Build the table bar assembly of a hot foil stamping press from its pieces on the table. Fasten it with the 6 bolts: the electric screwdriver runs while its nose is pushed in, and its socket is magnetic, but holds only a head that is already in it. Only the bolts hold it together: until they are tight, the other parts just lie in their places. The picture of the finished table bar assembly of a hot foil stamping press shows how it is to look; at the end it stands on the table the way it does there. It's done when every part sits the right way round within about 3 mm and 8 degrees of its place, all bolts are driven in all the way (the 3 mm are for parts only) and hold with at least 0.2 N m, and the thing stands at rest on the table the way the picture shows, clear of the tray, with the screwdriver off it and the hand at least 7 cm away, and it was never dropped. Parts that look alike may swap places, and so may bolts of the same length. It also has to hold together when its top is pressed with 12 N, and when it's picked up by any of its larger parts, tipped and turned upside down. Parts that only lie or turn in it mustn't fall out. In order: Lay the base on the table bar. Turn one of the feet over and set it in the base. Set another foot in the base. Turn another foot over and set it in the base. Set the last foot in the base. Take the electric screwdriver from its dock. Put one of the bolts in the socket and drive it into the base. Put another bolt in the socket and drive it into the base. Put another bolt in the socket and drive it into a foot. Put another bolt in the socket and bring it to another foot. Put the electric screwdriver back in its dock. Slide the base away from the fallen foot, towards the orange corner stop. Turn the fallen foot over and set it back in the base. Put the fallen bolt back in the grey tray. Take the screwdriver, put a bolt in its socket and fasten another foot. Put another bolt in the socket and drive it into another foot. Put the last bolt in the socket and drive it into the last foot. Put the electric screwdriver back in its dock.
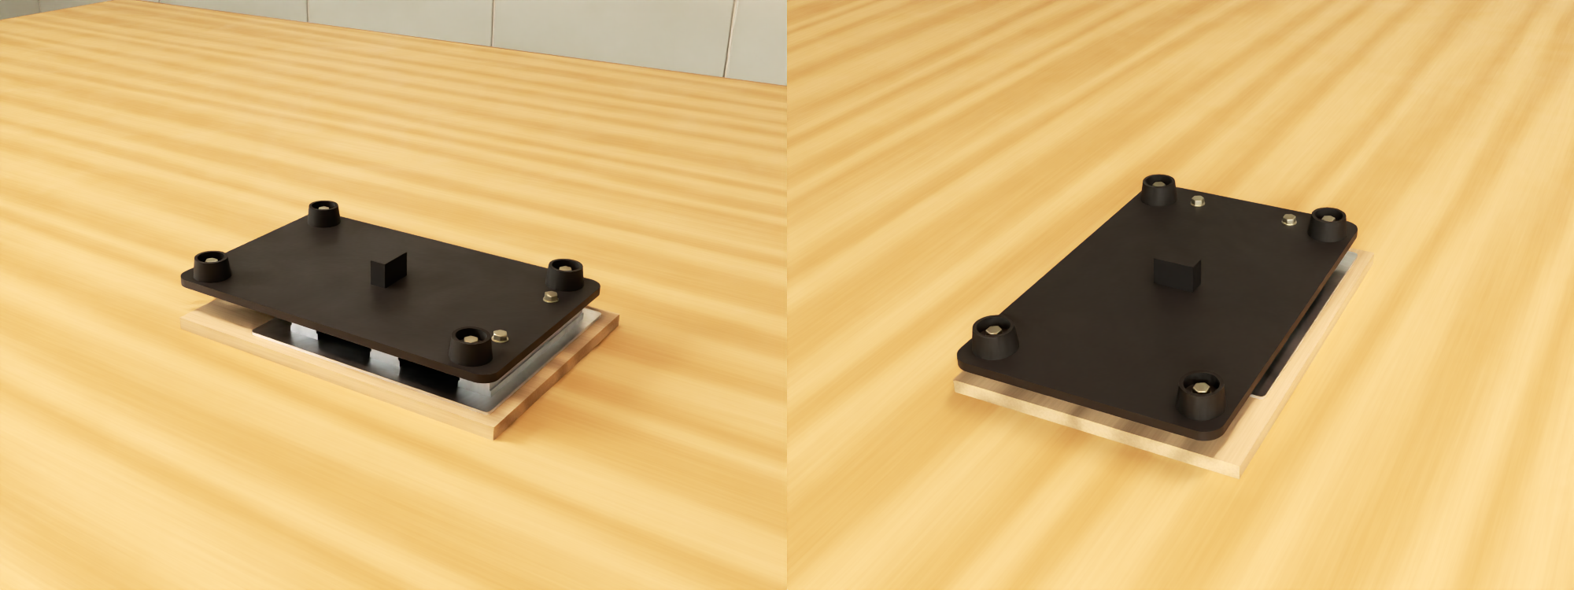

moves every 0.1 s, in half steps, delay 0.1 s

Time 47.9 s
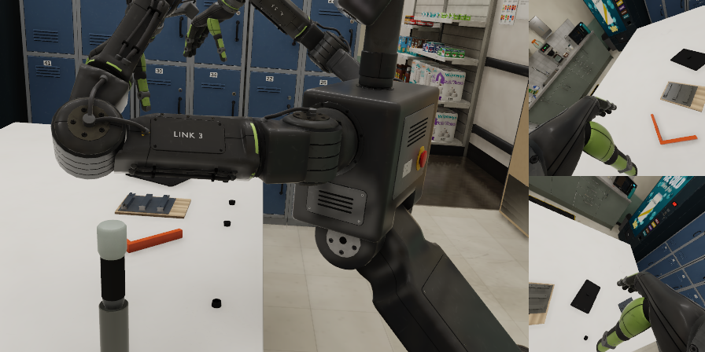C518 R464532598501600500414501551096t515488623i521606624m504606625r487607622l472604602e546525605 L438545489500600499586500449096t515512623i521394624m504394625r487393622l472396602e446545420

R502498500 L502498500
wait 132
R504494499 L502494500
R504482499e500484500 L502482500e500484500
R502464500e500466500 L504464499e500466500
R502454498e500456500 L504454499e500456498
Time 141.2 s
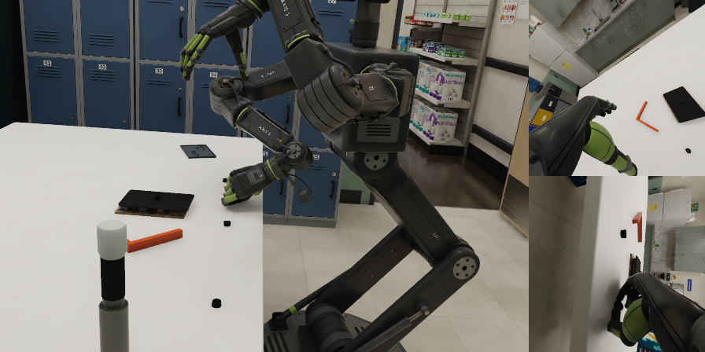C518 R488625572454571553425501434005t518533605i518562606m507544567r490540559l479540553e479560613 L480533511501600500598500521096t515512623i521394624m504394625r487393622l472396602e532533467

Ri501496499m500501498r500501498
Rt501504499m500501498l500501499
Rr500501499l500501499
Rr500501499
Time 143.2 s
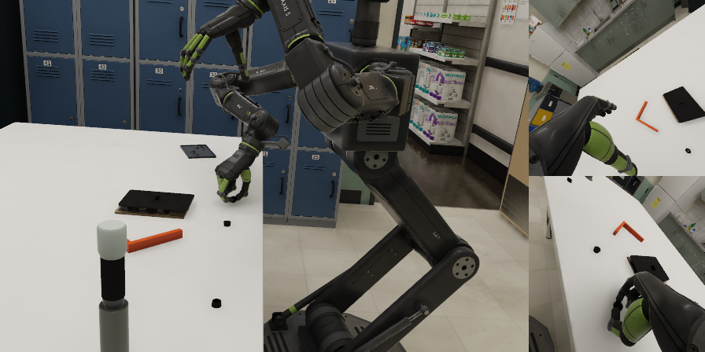C518 R489623570507600494426502433004t518534606i518561607m507545563r489543556l478542551e477563663 L480533512501600500598500521096t515512623i521394624m504394625r487393622l472396602e532533466

R501506504463500469500
R501508504467500470500
R500508502472500474500
R500508502477500479500
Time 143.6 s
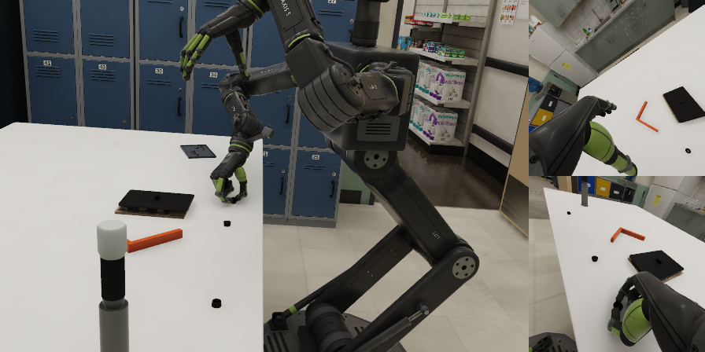C518 R490624570527592472426501433004t518534606i518561607m507545563r489543556l478542551e483565674 L480533512501600500598500521096t515512623i521394624m504394625r487393622l472396602e532533466

R500508502482500484500
R502506500489500492500t500504498i500496499
Ri500497499r500500501
Rt500502500i500499500r500500501
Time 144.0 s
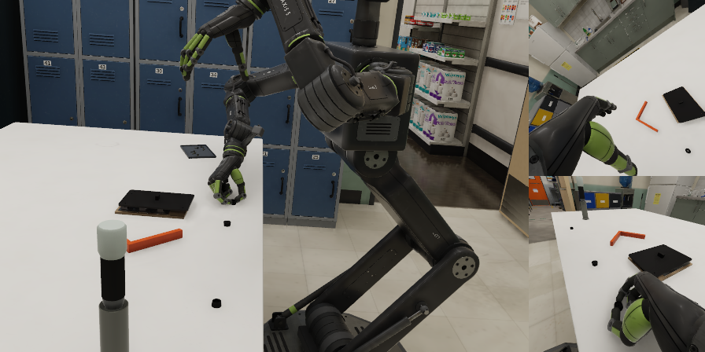C518 R490625570537584460426500433004t518534606i518561607m507545563r489543556l478542551e486567680 L480533512501600500598500521096t515512623i521394624m504394625r487393622l472396602e532533466

Rt500499500i500501500r500500499
Rt500497500i500503500r500500499
hold
hold
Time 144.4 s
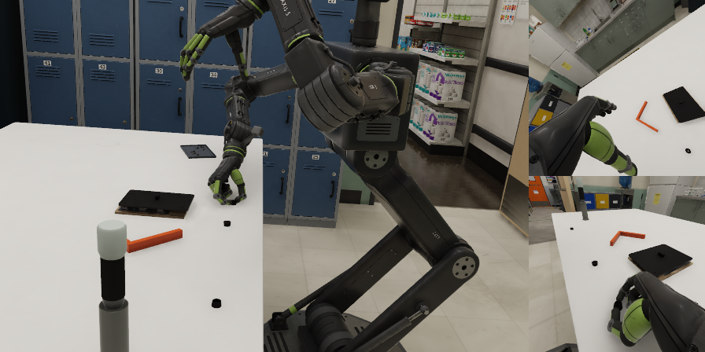C518 R490626569537584459426500433007t517532606i518563607m507545563r490543556l478542551e486567680 L479533512501600500598500521096t515512623i521394624m504394625r487393622l472396602e532533466

Rt500497501i500502500
Rt499494501i499505500m500499505r500498503l500500502
Rt499493501m500498507r500498506l501498505
Rt499494501i499503501m500498507r500498506l501497505
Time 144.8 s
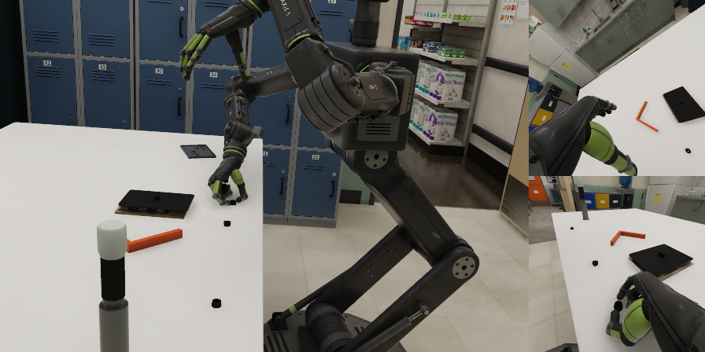C518 R490626569537584460426500433012t517528606i518567607m507544566r490541558l478542552e486567679 L480533512501600500598500521096t515512623i521394624m504394625r487393622l472396602e532533466

Rt500495501m500500506r500500502l501498504
Rm500501504r500500502l500500503
Rt499499500i500499500m500501503r500500504l500500503
Rt500504499i501497499m500501500r500500502l500500501
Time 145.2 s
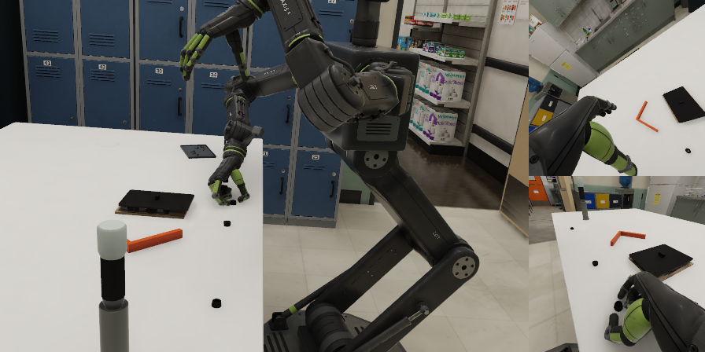C518 R490626569537584460426500433017t517523606i517568608m507543573r490540563l479540558e486567679 L480533512501600500598500521096t515512623i521394624m504394625r487393622l472396602e532533466

Rt500506499i501496499m500500497r500501498l501500498
Rr500500497
Rt500499501i499503501m500500502r500500502l500500502
Rr500500503l500500502
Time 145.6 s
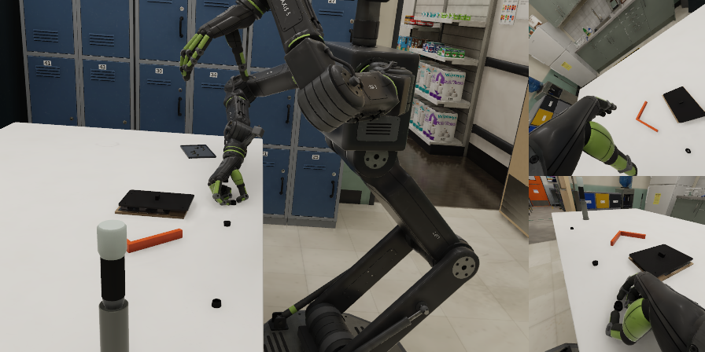C518 R490626569537584460426500433011t518528606i518565607m507543572r490540563l479539557e486567679 L480533512501600500598500521096t515512623i521394624m504394625r487393622l472396602e532533466

Rr500500503l500500503
Rr500500503l500500502
R500500500502500502500t499498500
R500498500509500507500e488492490
R500496500514500512500i500502501
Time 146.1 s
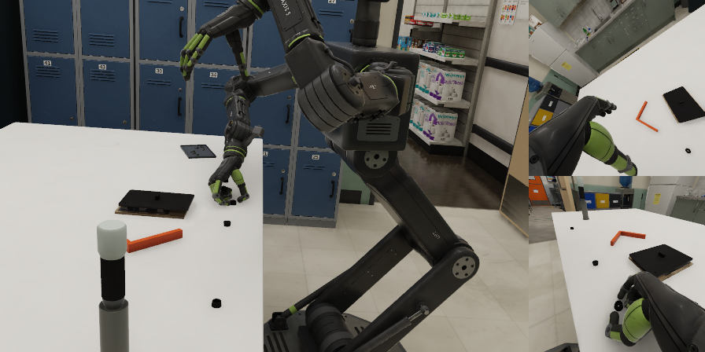C518 R490626569536584460426500433014t518526606i517567607m507544574r490540567l479539560e486567679 L480533512501600500598500521096t515512623i521394624m504394625r487393622l472396602e532533466

R500496500521500519500r500500499l500500499
R500496500526500525500
R500496500530500528500t500501500
R502496498530500528500i499500500e471490438
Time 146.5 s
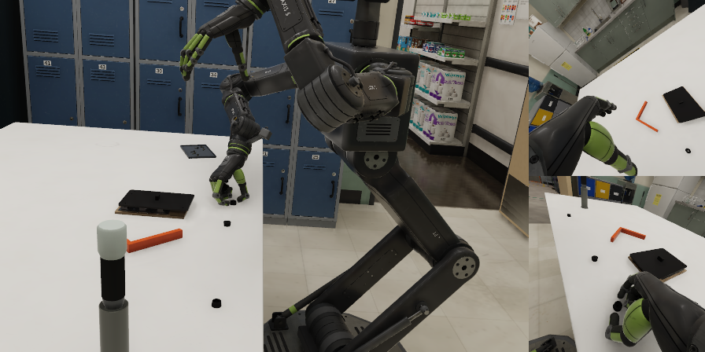C518 R489626570522595477426501433016t517525606i517569608m507544574r490540567l479539560e481566670 L480533512501600500598500521096t515512623i521394624m504394625r487393622l472396602e532533466

R502496498528500526500
R502498500523500523500i500499499
R502500502519500518500
R500500502512500512500t500502500
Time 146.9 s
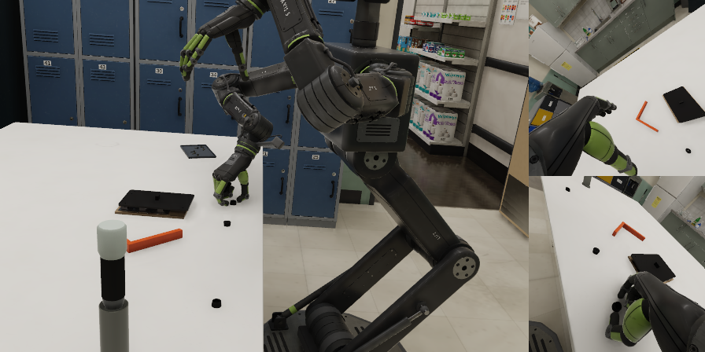C518 R489626570506600494426501433016t517526606i517569608m507544574r490540567l479539560e477565661 L480533511501600500598500521096t515512623i521394624m504394625r487393622l472396602e532533466

Rt500502499i500497499m500500499r500500499l500500499
R502498502502500502500t501504499i501495499m500500497r500500497l501500497
hold
Rt500503499i500497499m500500497r500500497l501500497
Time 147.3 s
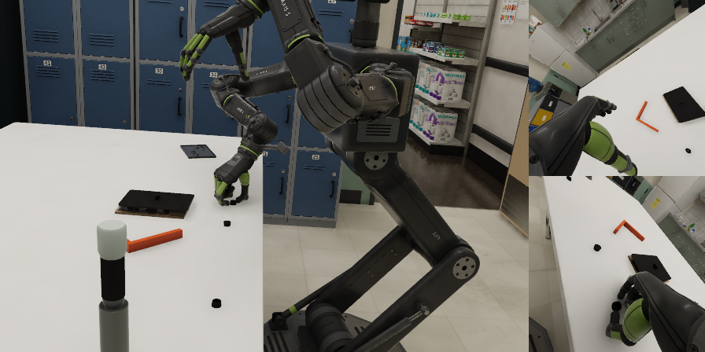C518 R489626570500600500425500433012t517528606i518566607m507544573r490540565l479539558e476565657 L480533512501600500598500521096t515512623i521394624m504394625r487393622l472396602e532533466

Rt500503500i500498500m500500497r500500497l500500498
Ri500498500m500500497r500500497l500500498
Rt500502500i500498500m500500497r500500497l500500498
Ri500498500m500500497r500501497l500501498
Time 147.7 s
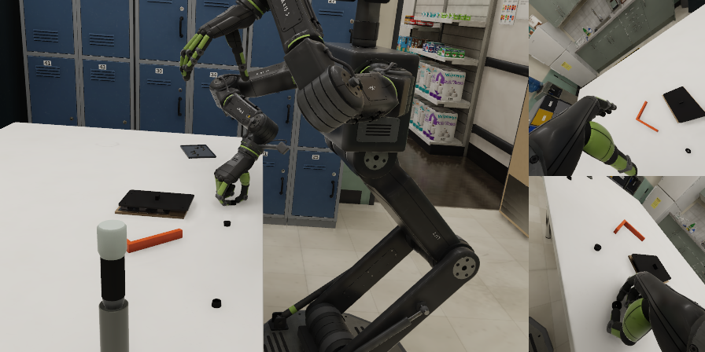C518 R489626570500600501425501433006t517532605i518562606m507544568r490540561l479539555e476565656 L480533512501600500598500521096t515512623i521394624m504394625r487393622l472396602e532533466

Rt500503499i500497499m500500497l500501498
Rm500500497r500501498l500501498
Rt501503499i501497499r500501498l500501498
Rm500501498
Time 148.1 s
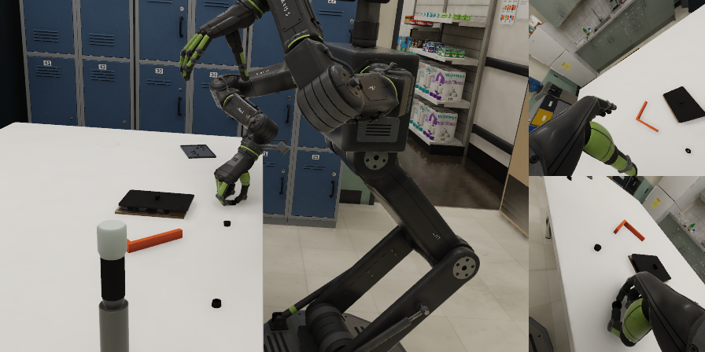C518 R489626570500600501425501433004t517533605i518561606m507544565r490541558l479541553e476565656 L480533512501600500598500521096t515512623i521394624m504394625r487393622l472396602e532533466

Rt501503499i501496499r500501499l500501499
Ri500496499r500501499
Rt500504499
Rr499501499
